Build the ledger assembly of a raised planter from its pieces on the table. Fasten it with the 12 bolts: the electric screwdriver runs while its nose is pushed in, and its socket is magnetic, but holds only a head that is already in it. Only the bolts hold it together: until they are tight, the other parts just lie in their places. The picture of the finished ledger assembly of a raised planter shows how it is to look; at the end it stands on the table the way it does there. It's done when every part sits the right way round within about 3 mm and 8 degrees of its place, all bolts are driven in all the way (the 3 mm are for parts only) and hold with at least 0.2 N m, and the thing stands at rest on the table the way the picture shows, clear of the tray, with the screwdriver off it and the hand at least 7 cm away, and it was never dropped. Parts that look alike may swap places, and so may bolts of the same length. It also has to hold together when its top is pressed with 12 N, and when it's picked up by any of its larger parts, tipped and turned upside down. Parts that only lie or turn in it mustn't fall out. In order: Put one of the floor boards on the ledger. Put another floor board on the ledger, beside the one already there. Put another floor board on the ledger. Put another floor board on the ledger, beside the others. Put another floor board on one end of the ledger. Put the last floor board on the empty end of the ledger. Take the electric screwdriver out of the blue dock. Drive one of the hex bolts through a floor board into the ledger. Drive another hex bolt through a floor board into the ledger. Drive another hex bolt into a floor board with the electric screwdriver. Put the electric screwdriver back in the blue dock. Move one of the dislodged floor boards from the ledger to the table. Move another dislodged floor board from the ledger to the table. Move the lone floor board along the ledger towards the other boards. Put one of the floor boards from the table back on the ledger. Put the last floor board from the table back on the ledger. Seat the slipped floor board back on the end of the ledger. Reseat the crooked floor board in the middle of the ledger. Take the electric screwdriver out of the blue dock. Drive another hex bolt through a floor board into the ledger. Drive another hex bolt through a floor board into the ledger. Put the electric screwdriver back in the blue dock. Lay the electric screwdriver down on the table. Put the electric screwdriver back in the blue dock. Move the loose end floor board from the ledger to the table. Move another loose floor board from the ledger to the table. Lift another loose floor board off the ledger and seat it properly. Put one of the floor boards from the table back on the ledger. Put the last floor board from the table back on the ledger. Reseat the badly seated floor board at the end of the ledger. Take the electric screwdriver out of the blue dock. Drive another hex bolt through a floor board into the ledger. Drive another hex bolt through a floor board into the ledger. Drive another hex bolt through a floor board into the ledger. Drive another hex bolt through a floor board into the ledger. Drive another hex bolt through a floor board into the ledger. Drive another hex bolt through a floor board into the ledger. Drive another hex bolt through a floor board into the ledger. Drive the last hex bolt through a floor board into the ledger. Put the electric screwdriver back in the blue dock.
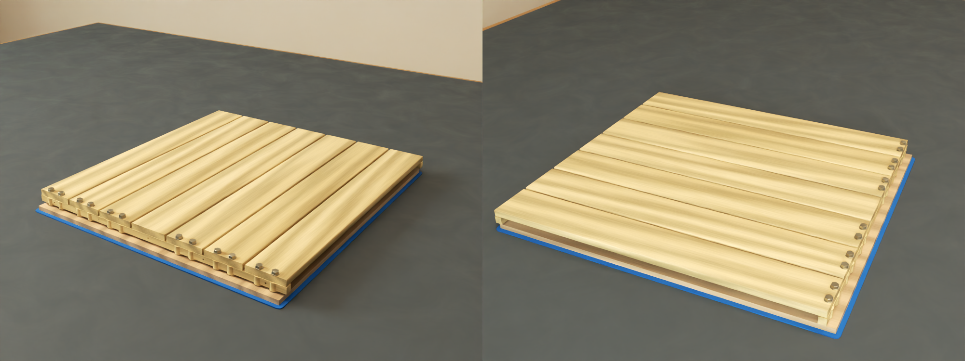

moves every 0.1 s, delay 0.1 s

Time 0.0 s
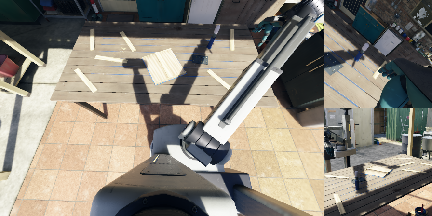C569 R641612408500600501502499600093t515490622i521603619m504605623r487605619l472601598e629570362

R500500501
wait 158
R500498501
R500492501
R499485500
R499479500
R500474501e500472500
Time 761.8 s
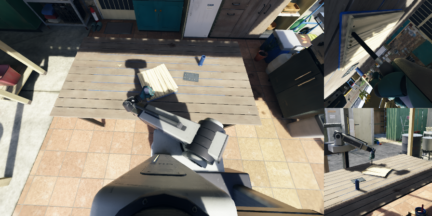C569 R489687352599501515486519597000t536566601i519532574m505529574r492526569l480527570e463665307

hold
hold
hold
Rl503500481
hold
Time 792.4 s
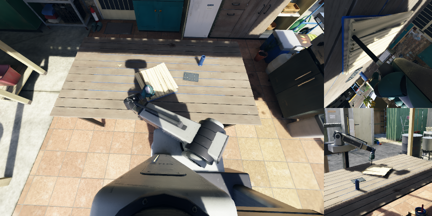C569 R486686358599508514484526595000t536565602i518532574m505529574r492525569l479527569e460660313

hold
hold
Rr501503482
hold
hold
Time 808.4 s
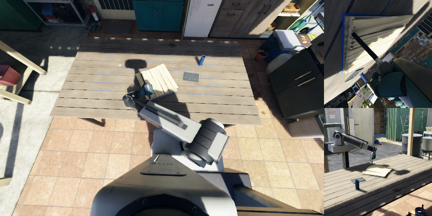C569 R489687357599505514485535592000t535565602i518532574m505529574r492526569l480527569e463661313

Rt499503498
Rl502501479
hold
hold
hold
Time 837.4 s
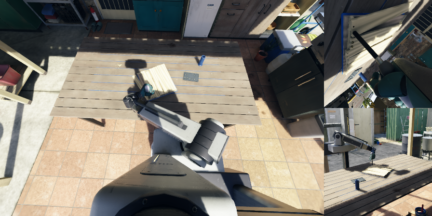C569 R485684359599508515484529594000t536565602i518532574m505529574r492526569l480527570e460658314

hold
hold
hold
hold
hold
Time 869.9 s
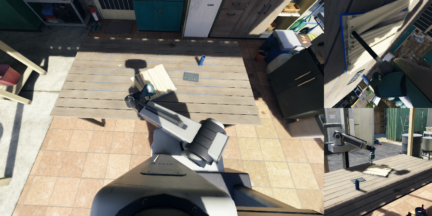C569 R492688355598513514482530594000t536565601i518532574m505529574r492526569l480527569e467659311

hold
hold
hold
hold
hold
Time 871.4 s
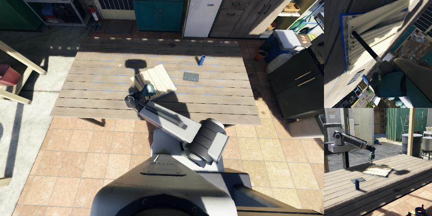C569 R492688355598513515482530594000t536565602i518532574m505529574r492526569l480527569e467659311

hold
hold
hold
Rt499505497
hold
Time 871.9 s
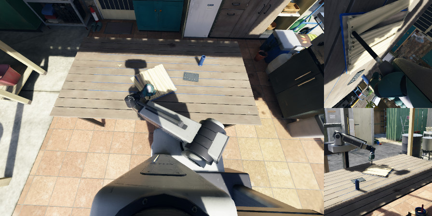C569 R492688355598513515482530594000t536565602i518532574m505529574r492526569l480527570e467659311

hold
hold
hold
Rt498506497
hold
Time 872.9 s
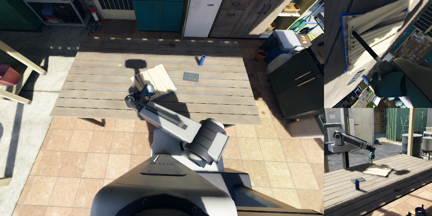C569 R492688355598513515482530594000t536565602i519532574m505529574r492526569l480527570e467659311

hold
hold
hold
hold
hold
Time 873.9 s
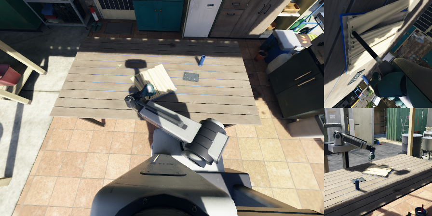C569 R492688355598513515482530594000t536565602i519532574m505529574r492526569l480527570e467659311

Rt498506496
hold
hold
hold
hold
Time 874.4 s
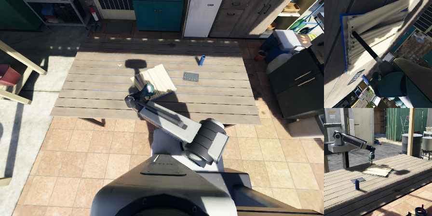C569 R492688355598513515482530594000t536565602i519532574m505529574r492526569l480527570e467659311

Rr500503483
hold
hold
hold
Rt498505497
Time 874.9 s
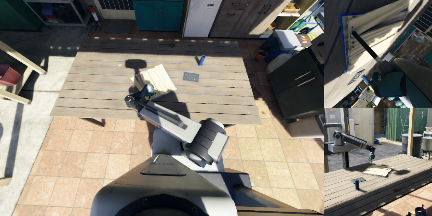C569 R492688355598513515482530594000t536565602i519532574m505529574r492526569l480527570e467659311

hold
hold
hold
hold
hold
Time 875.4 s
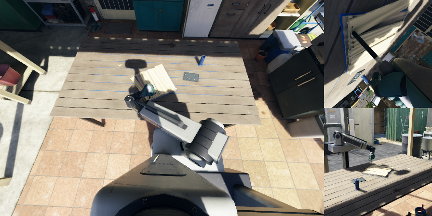C569 R492688355598513515482530594000t536565602i519532574m505529574r492526569l480527570e467659311

hold
hold
hold
Rr499503483
hold
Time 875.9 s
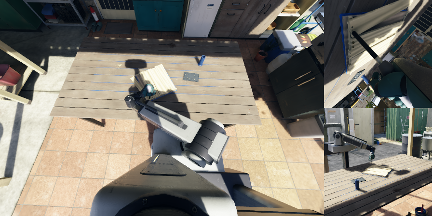C569 R492688355598513515482530594000t536565602i519532574m505529574r492526569l480527570e467659311

hold
hold
hold
hold
hold
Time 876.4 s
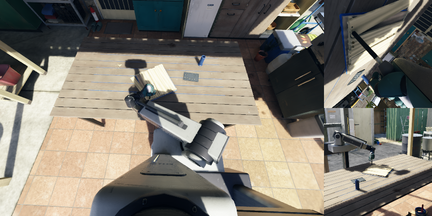C569 R492688355598513515482530594000t536565602i519532574m505529574r492526569l480527570e467659311

hold
hold
hold
hold
hold
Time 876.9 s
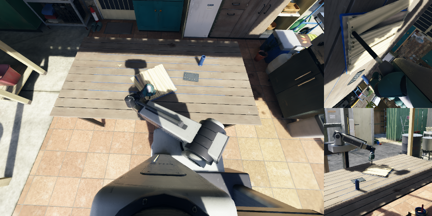C569 R492688355598513515482530594000t536565602i519532574m505529574r492526569l480527570e467659311

hold
hold
hold
hold
hold
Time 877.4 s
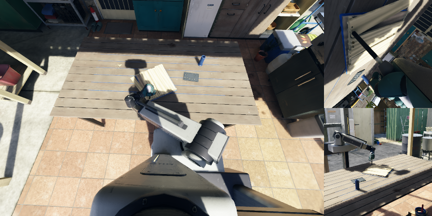C569 R492688355598513515482530594000t536565602i519532574m505529574r492526569l480527570e467659311

hold
hold
hold
hold
R501500501t498502499
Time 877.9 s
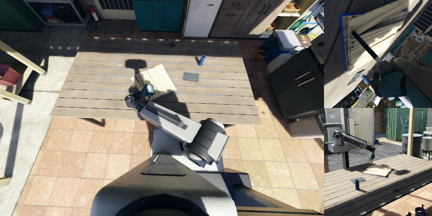C569 R492688356598513514482530594000t535567601i518532574m505529574r492526569l480527569e467659311

hold
Rr500503483
Rt498502500
Rt498501500
Rt497501499
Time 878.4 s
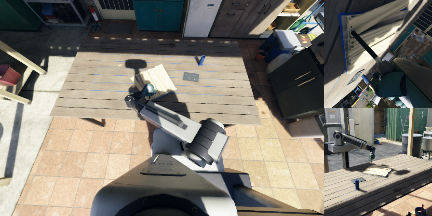C569 R492688356598513514482530594000t535566602i518532574m505529574r492526569l480527569e467659311

hold
hold
R501499502499500499500t498502499r499503483
R500499502499500498500
R500499502499500498500
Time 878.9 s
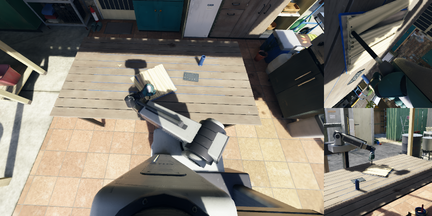C569 R492688356598512514483531594000t534566601i518532574m505529574r492526569l480527569e467659311

R500499502499500499500
R500500502499500498500t498501500
R500500502t499501500
hold
hold
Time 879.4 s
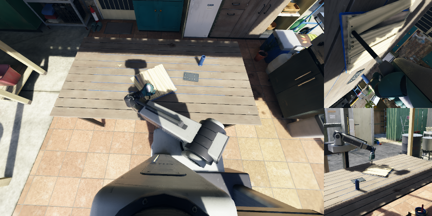C569 R487685360598511514483532593000t534565602i518532574m505529574r492526569l480527569e462656315

hold
hold
hold
hold
Rt499502499
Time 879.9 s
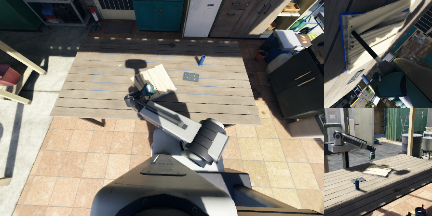C569 R487685360598511514483532593000t535565602i518532574m505529574r492526569l480527569e462656315

hold
hold
hold
hold
Rr500503484
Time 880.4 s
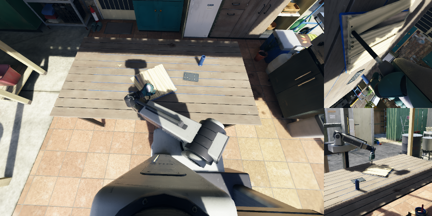C569 R487685360598511514483532593000t535565602i518532574m505529574r492526569l480527569e462656315

Rt499502498
hold
Rr499503484
Rt499502499
hold
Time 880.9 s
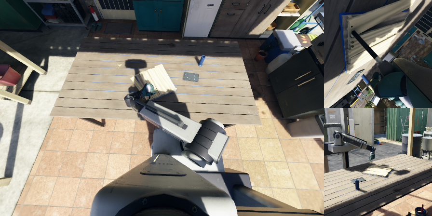C569 R487685360598511514483532593000t535565601i518532574m505529574r492526569l480527569e462656315

hold
hold
R500499502499501498500
hold
hold
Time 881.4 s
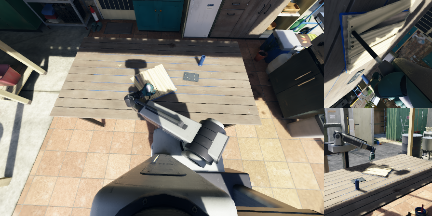C569 R487685360598511514483533593000t535565601i518532574m505529574r492526569l480527569e462656315

R500499501500500498500
R500498502499500497500
hold
Rt499503500
R500499501
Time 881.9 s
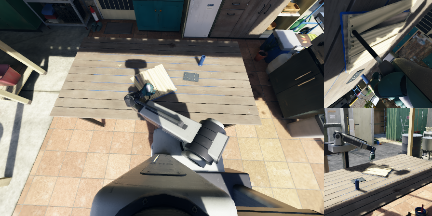C569 R487684360598510514483533593000t535565602i518532574m505529574r492526569l480527570e462656315

hold
hold
Rt499503498
hold
Rt498504497
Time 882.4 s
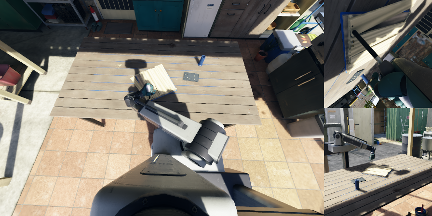C569 R487685360598510515483533593000t536565603i518532574m505529574r492526569l480527570e462656315

hold
hold
hold
hold
hold
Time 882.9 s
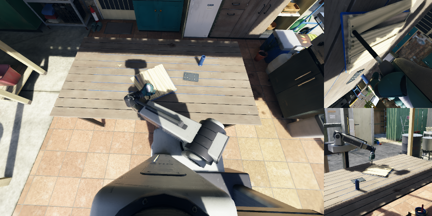C569 R487685360598510515483533593000t536565602i518532574m505529574r492526569l480527570e462656315

hold
hold
hold
hold
Rt499503497
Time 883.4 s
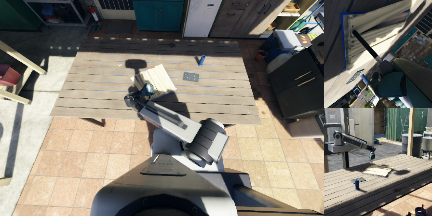C569 R487685360598510515483533593000t536565602i518532574m505529574r492526569l480527570e462656315

hold
hold
hold
Rt498503499
R501499501
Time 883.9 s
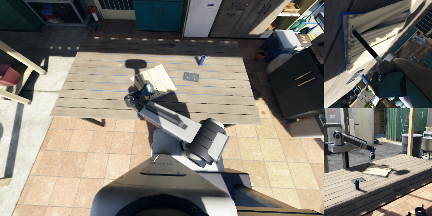C569 R487685360598510515482533593000t536565601i519532574m505529574r492526569l480527570e462656315

R501499501500501499500
hold
R501499502499501498500
hold
hold
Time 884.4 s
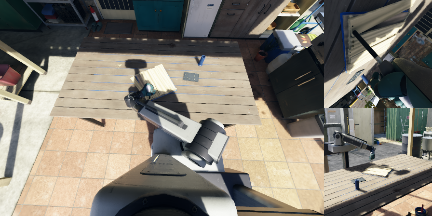C569 R487685359598511515482533593000t536565601i519532574m505529574r492526569l480527570e462656315

hold
hold
Rr499503485
Rt499504499
hold
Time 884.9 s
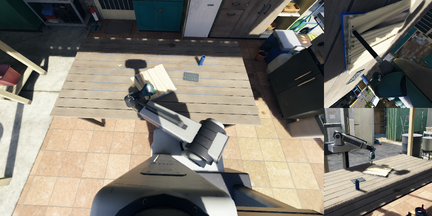C569 R487685359598511515482533593000t536565602i519532574m505529574r492526569l480527569e462656315

hold
hold
Rt498505497
hold
hold
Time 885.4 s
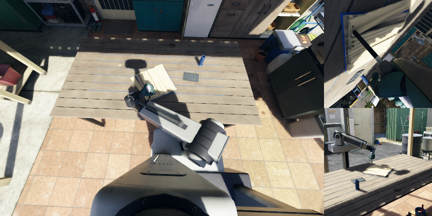C569 R487685359598511515482533593000t536565603i519532574m505529574r492526569l480527570e462656315

Rt498505496
hold
hold
R501500502
R501500501
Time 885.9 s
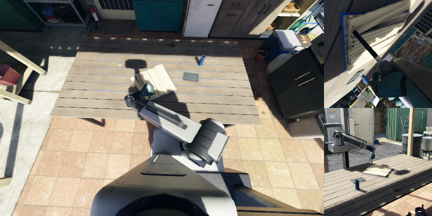C569 R487685359598511515482533593000t536565601i519532574m505529574r492526569l480527569e462656315

hold
R502500501500502498500
hold
R501500501499501498500
hold
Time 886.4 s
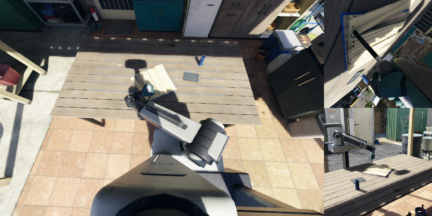C569 R487685359598512515482532593000t536565601i519532574m505529574r492526569l480527569e462656314

hold
hold
hold
hold
hold
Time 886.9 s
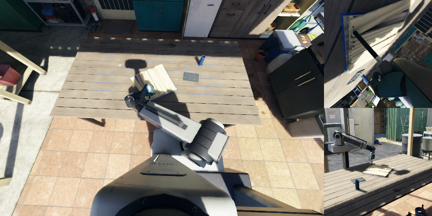C569 R487685359598512515482532593000t536565601i519532574m505529574r492526569l480527569e462656314

hold
hold
Rt499505498
hold
hold
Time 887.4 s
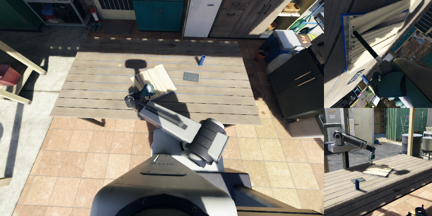C569 R487685359598512515482532593000t536565602i519532574m505529574r491526569l480527569e462656314

Rt498505497
hold
hold
hold
hold
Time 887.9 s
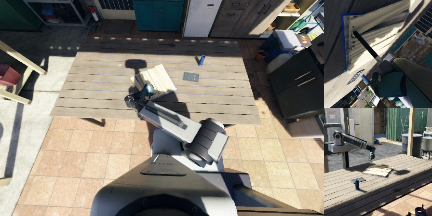C569 R487685359598512515482532593000t536565602i519532574m505529574r491526569l480527569e462656314

hold
R502499502
hold
Rr500503485
R501499501
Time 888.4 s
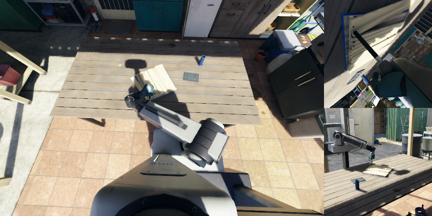C569 R492688356598512515482532593000t536565602i519532574m505529574r492526569l480527569e467659311

hold
R501499501l501501480
Rr500503484
hold
hold
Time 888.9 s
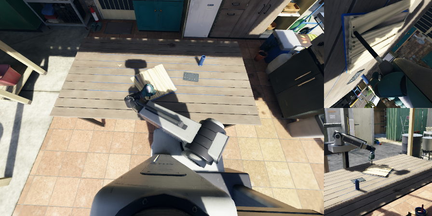C569 R492688355598512515482532593000t536565602i519532574m505529574r492526569l480527569e467659310

Rl502502480
Rr499503484
hold
Rl502501479
hold
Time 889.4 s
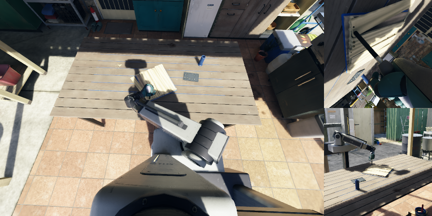C569 R492688355598512515482532593000t536565602i519532574m505529574r492526569l480527569e467659310

hold
hold
hold
hold
hold
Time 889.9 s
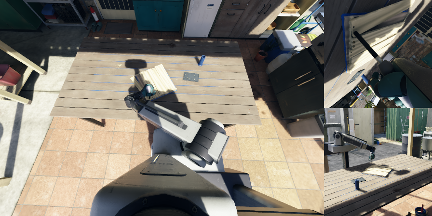C569 R492688355598512515482532593000t536565602i519532574m505529574r492526569l480527569e467659310

hold
hold
hold
hold
R502499501
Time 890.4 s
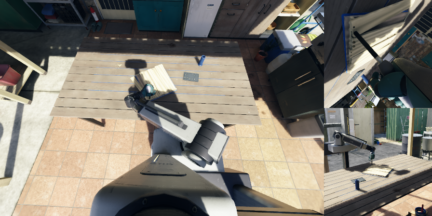C569 R492688355598512515482532593000t536565602i519532574m505529574r492526569l480527569e467659310

hold
hold
R502499501
hold
R502500501
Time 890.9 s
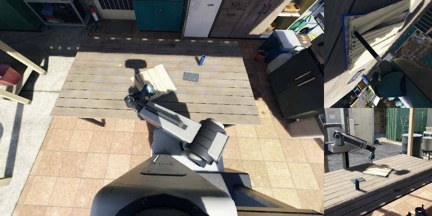C569 R492688355598512515482532593000t536565602i519532574m505529574r492526569l480527569e467659310

hold
hold
hold
hold
hold
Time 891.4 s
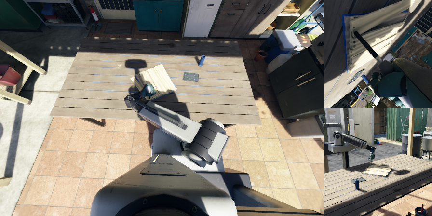C569 R492688355598512515482532593000t536565602i519532574m505529574r492526569l480527569e467659310

hold
hold
Rl501501480
hold
hold
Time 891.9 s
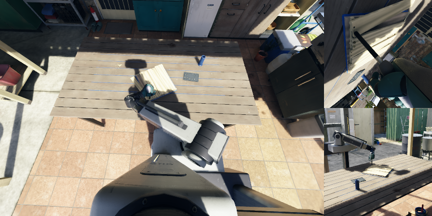C569 R492688355598512515482532593000t536565602i519532574m505529574r492526569l480527569e467659310

hold
Rt497505498r500503483l502501479
hold
hold
Rt498505497
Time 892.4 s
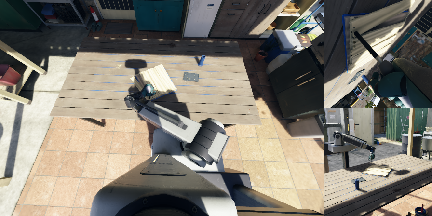C569 R492688355598512515482532593000t536565603i519532574m505529574r492526569l480527569e467659310

hold
hold
R501499501
hold
R500498501500501497500
